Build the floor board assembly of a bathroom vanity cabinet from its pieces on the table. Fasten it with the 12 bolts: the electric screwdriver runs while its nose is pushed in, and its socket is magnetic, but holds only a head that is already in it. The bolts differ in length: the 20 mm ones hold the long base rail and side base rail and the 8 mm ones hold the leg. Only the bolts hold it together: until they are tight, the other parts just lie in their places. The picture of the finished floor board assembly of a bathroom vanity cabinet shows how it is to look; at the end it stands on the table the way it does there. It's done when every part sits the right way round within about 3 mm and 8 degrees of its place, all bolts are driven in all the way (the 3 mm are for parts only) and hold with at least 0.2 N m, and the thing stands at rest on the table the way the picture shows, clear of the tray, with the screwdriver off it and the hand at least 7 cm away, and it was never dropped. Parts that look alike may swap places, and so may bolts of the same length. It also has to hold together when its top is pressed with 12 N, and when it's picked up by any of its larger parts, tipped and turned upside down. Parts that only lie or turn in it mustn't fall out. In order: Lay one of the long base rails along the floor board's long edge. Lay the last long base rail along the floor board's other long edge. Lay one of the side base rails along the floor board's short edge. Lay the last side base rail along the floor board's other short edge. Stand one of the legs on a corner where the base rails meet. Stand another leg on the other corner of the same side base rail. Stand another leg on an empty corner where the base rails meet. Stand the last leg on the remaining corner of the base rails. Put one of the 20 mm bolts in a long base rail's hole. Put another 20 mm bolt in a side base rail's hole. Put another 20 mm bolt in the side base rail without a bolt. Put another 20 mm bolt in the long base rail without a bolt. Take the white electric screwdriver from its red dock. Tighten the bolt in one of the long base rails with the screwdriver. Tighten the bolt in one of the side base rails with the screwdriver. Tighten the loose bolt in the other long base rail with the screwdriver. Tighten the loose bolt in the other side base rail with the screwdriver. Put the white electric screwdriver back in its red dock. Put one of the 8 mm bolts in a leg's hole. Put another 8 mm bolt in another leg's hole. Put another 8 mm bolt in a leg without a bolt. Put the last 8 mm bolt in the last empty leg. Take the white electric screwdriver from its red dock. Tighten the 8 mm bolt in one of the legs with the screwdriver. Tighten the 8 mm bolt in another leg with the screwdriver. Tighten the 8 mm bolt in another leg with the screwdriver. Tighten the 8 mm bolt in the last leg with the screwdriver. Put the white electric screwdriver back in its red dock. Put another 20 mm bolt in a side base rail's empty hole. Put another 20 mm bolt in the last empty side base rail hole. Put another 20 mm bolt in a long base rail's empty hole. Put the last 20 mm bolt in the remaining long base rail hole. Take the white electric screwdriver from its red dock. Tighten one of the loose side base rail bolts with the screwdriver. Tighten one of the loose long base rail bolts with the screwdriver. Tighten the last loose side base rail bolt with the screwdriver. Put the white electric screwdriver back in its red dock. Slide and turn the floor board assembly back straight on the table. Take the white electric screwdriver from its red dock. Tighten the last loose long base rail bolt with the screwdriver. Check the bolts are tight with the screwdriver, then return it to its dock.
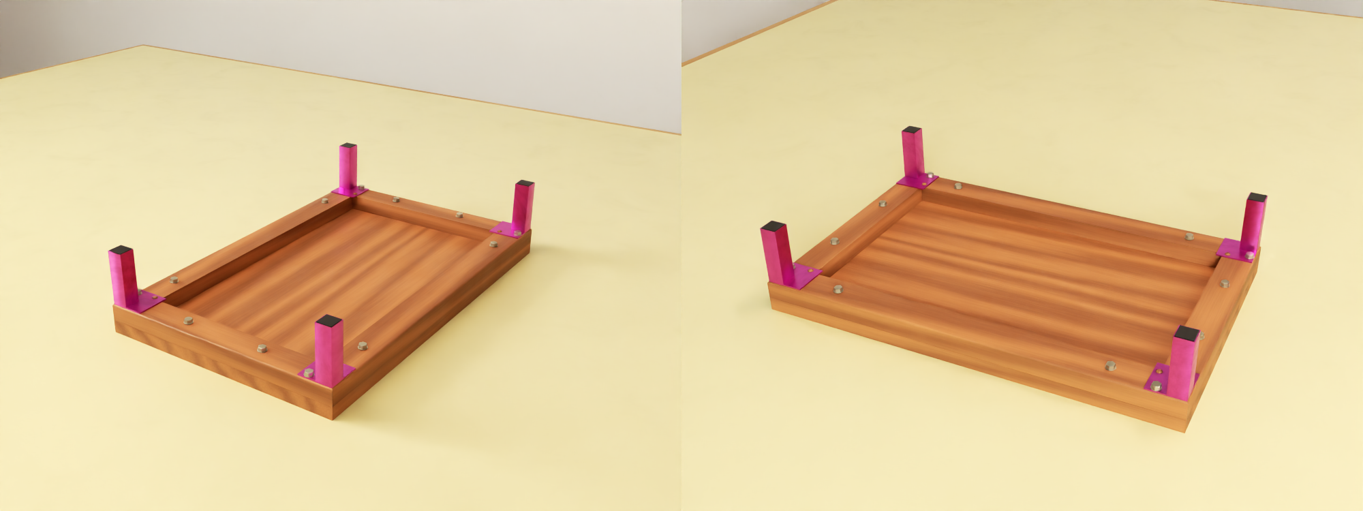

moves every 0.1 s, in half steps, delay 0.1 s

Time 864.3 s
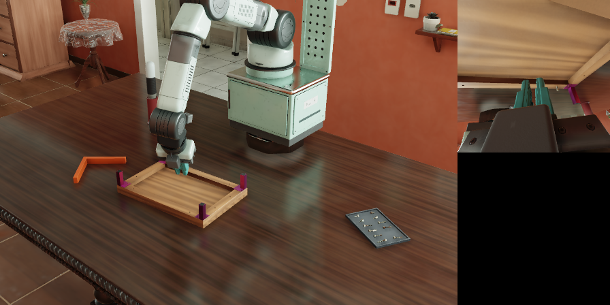C528 R466701589507587549401498517014e483584600

R538502441480468501496
R540502442478468500500
R543502445479468499500
R547502442478466497500
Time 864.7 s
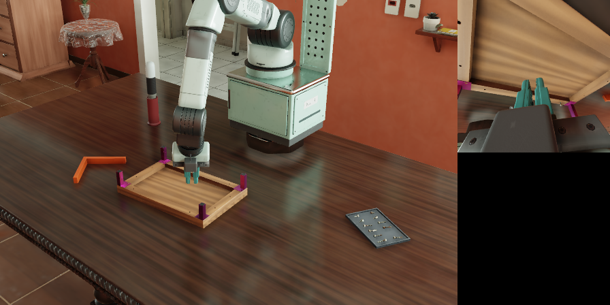C528 R474702577496593536400498494010e491579598

R549500444479466496500
R549500446480468494500
R553500448480468494500
R558502447481468492500
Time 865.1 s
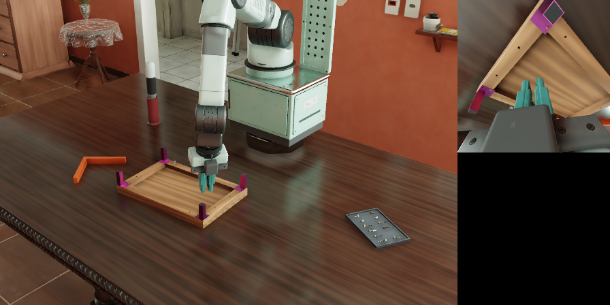C528 R484702565492598520404499471010e496576597

R561502451481466492500
R561502454480466490500
R564502456482468488500
R568502458483468489500
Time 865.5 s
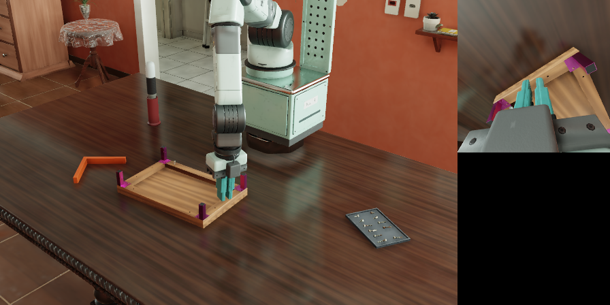C528 R497702555495600505414499449010e499575596

R572502459483466486500
R573500462484468485500
R571498465484468485500
R576498468487466484500
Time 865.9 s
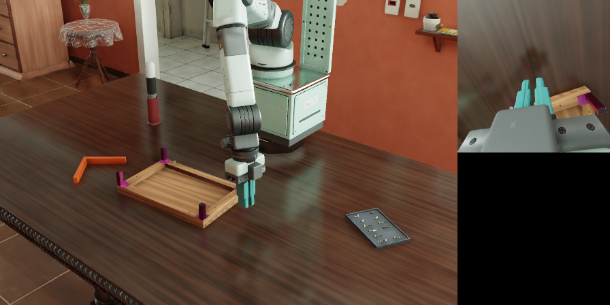C528 R511702547505600494428499430010e499576596

R578500472487466484500
R580500473488468482500
R580502476489468481500
R581502479489468481500
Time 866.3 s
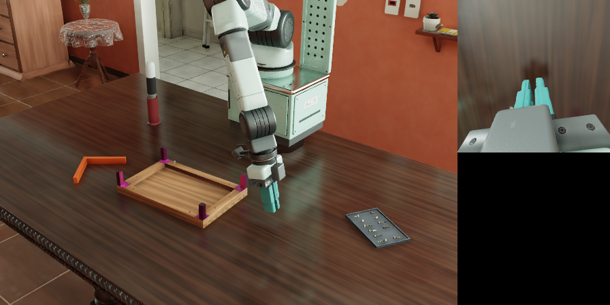C528 R528702541519597488447500415010e497580594

R584502481491468480500
R589500484491466480500
R585498486494468480500
R586498489494468480500
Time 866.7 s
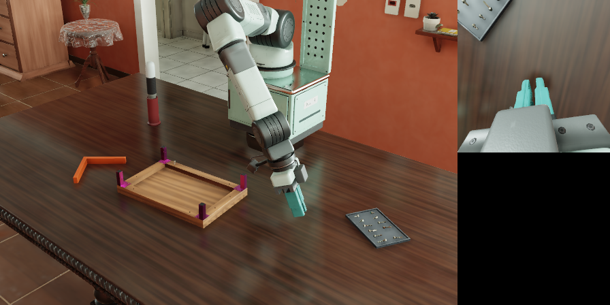C528 R545703537535593488469500405010e493589592

R586496492495468478500
R585496498497466479500
R589496503498466477500
R589496506500468478500
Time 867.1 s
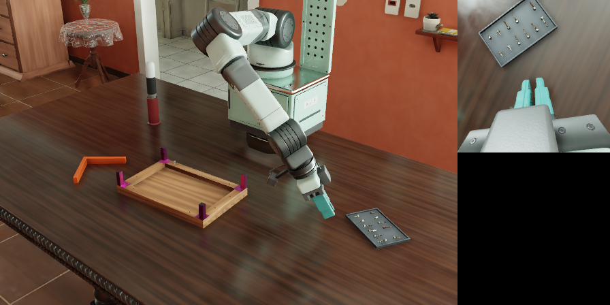C528 R563702536550586496492500400010e491602589

R587498509501468479500
R583500511500470481500
R570506510501474484500
R554514509502480487500
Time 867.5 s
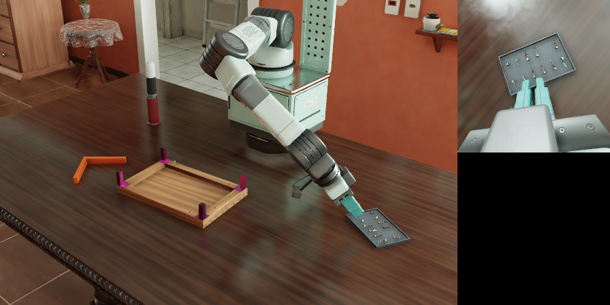C528 R581702537562578509515500401010e495616586

R532522506501488491500
R517526504
R506522502
R500516500500500500500
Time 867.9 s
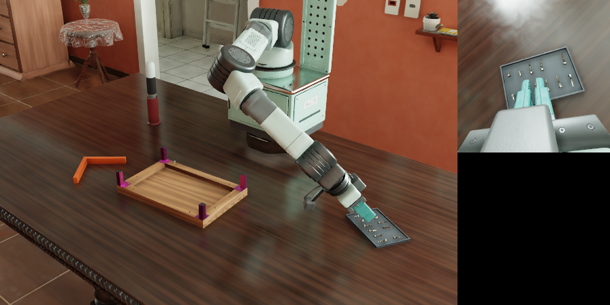C528 R587706538565575515522500402010e500625584

hold
hold
R500500500
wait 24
R500504500
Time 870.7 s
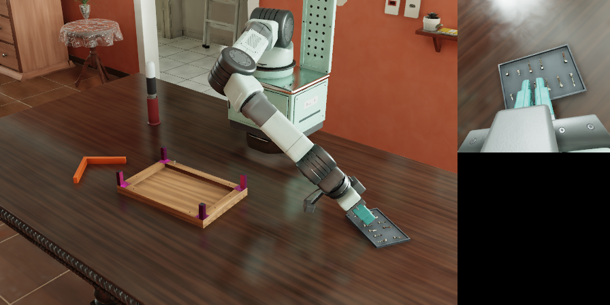C528 R587708539565575515522500403010e500626584

R500508500
R500512500
R500512500
R500512500
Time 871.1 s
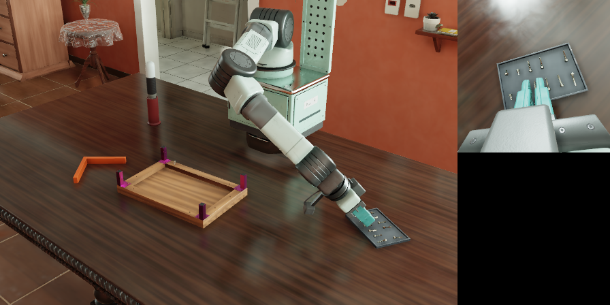C528 R587710539565575515522500403010e501627584

R498508499
R497506501
hold
R500502500
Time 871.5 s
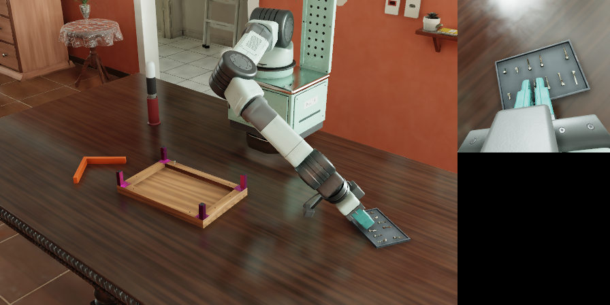C528 R586711539564575515522500403010e501628584

R500500500500500500497
hold
R500500500500500500497
hold
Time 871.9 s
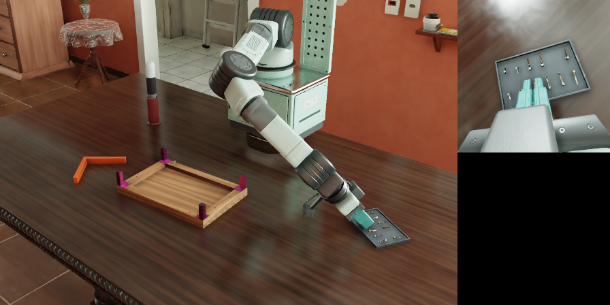C528 R586711539564575515522500403006e501628584

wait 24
R500496500
R500488500
R497480501501500503500
R489474502498502506500
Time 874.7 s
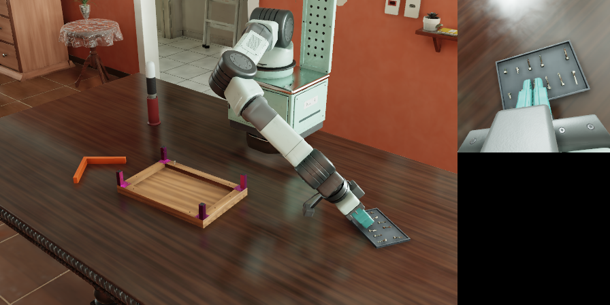C528 R586710539564575515522500403006e501628584

R478474505497506512500
R464478508498512518500
R450486510498514525500
R439492513498516529500
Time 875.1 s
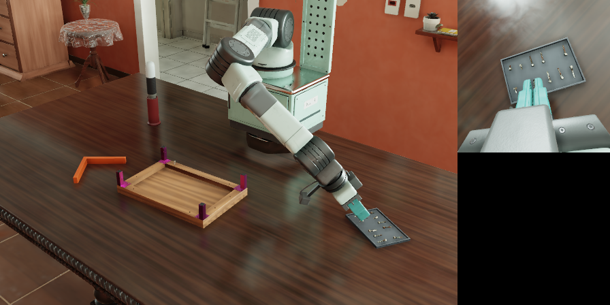C528 R582705540559580511518501402006e499617584

R434496517496518531500
R431498517497518534500
R435500515500518533500
R438498514500518533500
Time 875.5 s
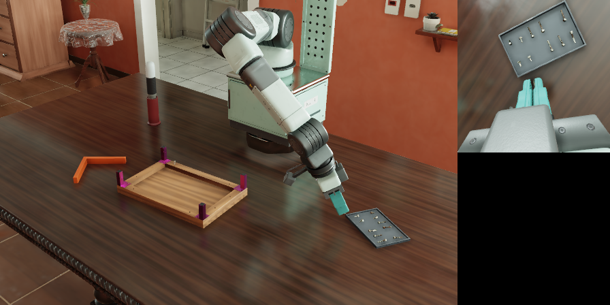C528 R569704543541591503505501400006e500599586

R435496515501518534500
R435496515504518534500
R434496517504518534500
R433496518505518532500
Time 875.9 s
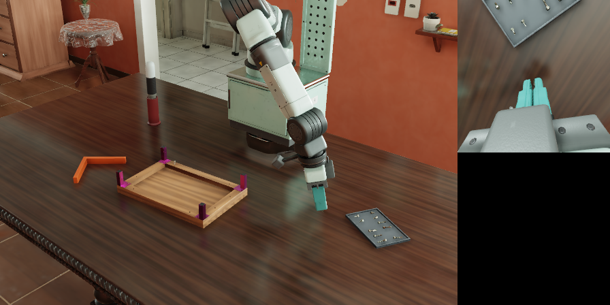C528 R556703546519598500492501400006e510585588

R435496519507518533500
R434498521507518533500
R436494521508518532500
R435492519510520533500
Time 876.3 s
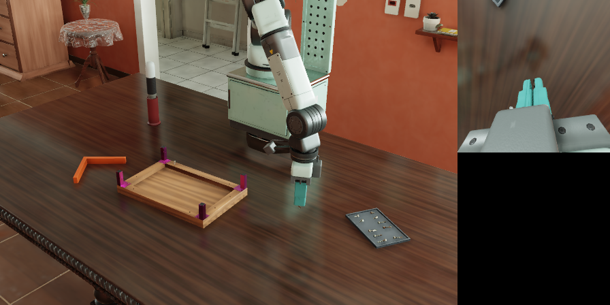C528 R542703550496600503478502402006e519578589

R435492519511520531500
R435492519513518532500
R434492521513518532500
R436492525515518531500e513516492
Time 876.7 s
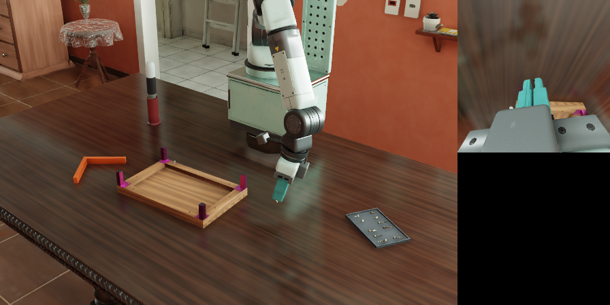C528 R529701554475596512464503407006e525577589

R436492525515518529500
R437490523515518529500
R440492523515516529500
R443496522516516527500
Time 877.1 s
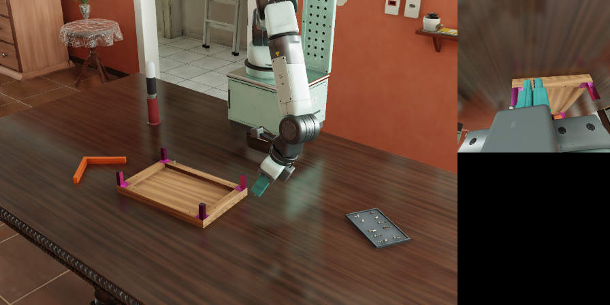C528 R515699559458587526452503412006e527580587

R453504517515514521500
R462512514512510515500
R476520508506506509500
R487522506
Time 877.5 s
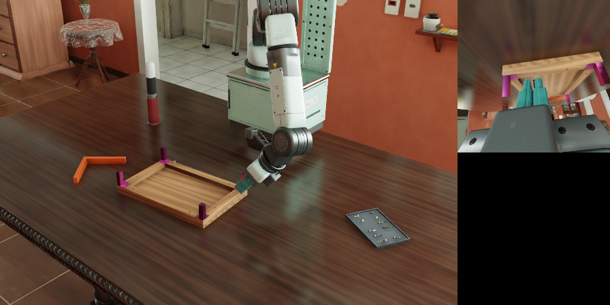C528 R505699563448576539443504418006e528587584

R495520504501502503500
R499514502
hold
hold
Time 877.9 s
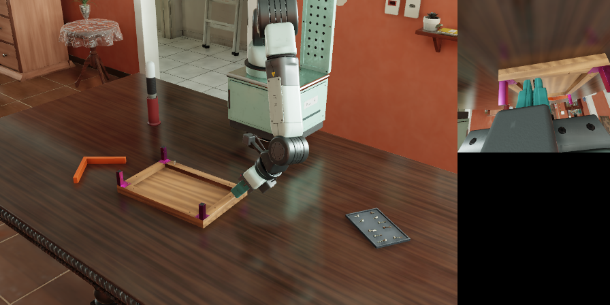C528 R503703564447574541441503419006e528591583

hold
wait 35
R496502502
R495502504498500499500
R494502506
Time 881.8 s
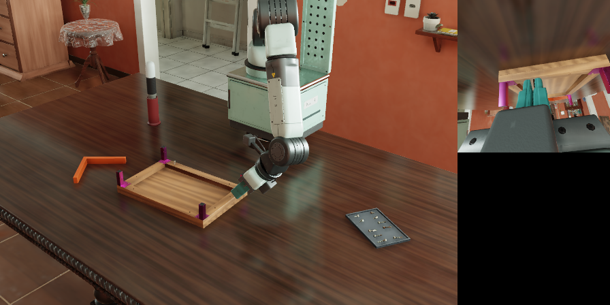C528 R503704564447575541441503419006e528591583

R495500504
R495500504
R495500504497500501500
R494502506
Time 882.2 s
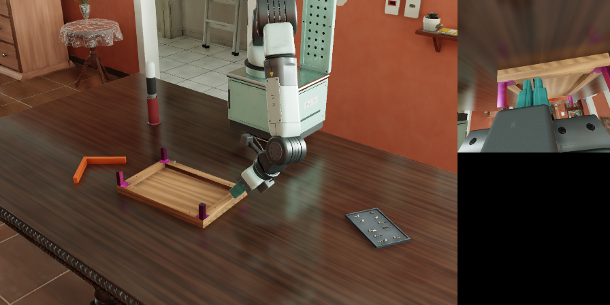C528 R502704565448575540441503419006e527590583

R497500505
R495500504498500499500
hold
hold
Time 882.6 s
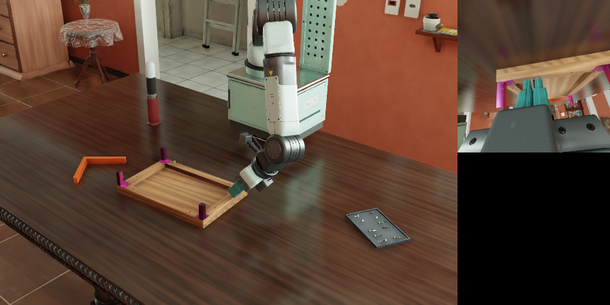C528 R501704566448576539441501419006e527589584

R500500500
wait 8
R499500502498500499500
R499500502496500495500
hold
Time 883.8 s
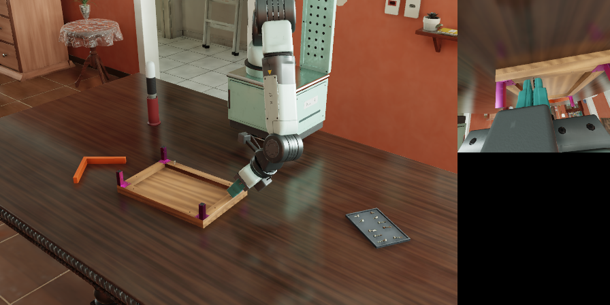C528 R501704566448577538441501419006e527589584

hold
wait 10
R500502500
hold
hold
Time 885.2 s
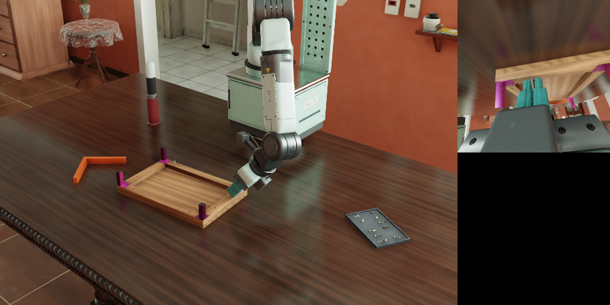C528 R501704566450578538441501419006e526588584

hold
hold
hold
R502502501
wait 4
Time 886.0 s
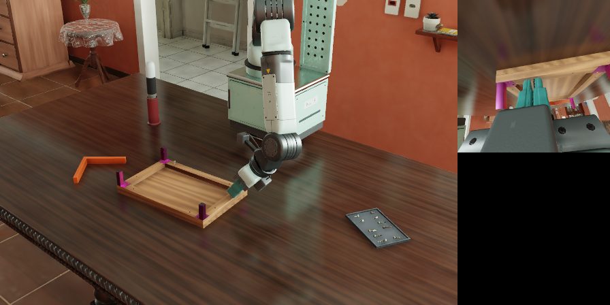C528 R501705566450578538441501419006e526588584

R498502499
hold
R500502500
R500502500
hold
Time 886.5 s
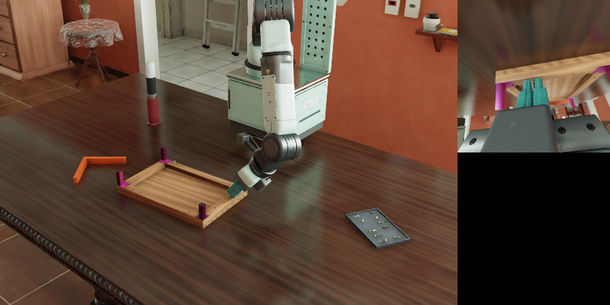C528 R501705566450578538441501419006e526588584

hold
R500500500
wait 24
R500498500
R500496500499500497500
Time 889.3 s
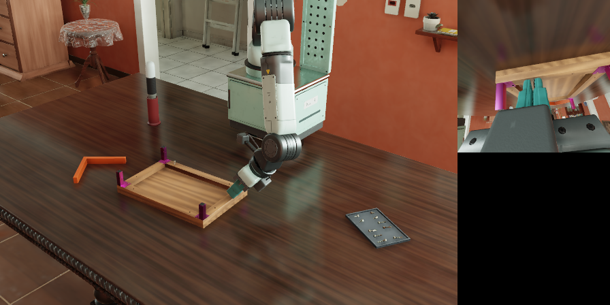C528 R501705566450578538441501419006e526588584

R497496501499500494500
R497496501499500494500
hold
hold
